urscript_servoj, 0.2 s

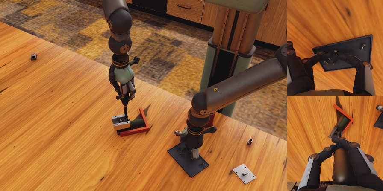R joints 96 34 -121 95 -65 2 64, 531 -229 976, -2 -5 -100, 6 100 -5, 26, tips 0 -6 144, 23 1 146, 0 37 145, -23 0 145. L joints 66 12 -114 66 -53 -8 14, 492 72 769, -4 -4 -100, 67 74 -5, 10, tips 0 15 129, 23 -103 129, 0 -13 131, -23 -99 132. Torso joints 886. Base. Camera 1122 255 1679, -61 -39 -69, -54 84 0
servoj([1.6813, 0.5921, -2.1152, 1.6606, -1.1364, 0.0317, 1.1150]) # right
rq_move(203) # right
set_thumb([0.000, -0.006, 0.144]) # right
set_index([0.023, 0.001, 0.146]) # right
set_middle([0.000, 0.037, 0.145]) # right
set_ring([-0.023, 0.000, 0.145]) # right
servoj([1.1494, 0.2070, -1.9952, 1.1534, -0.9312, -0.1330, 0.2359]) # left
rq_move(234) # left
set_thumb([0.000, 0.015, 0.129]) # left
set_index([0.023, -0.103, 0.129]) # left
set_middle([0.000, -0.013, 0.131]) # left
set_ring([-0.023, -0.099, 0.132]) # left
set_torso([0.886])
set_base([0.000, 0.000, 0.0000])

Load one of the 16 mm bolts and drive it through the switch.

servoj([1.6828, 0.5937, -2.1142, 1.6626, -1.1370, 0.0326, 1.1151]) # right
rq_move(233) # right
set_thumb([0.000, 0.013, 0.133]) # right
set_index([0.023, 0.000, 0.146]) # right
set_middle([0.000, 0.012, 0.139]) # right
set_ring([-0.023, -0.001, 0.145]) # right
servoj([1.1482, 0.2086, -1.9960, 1.1521, -0.9287, -0.1328, 0.2336]) # left
set_ring([-0.023, -0.103, 0.128]) # left
set_base([0.000, 0.000, 0.0002])
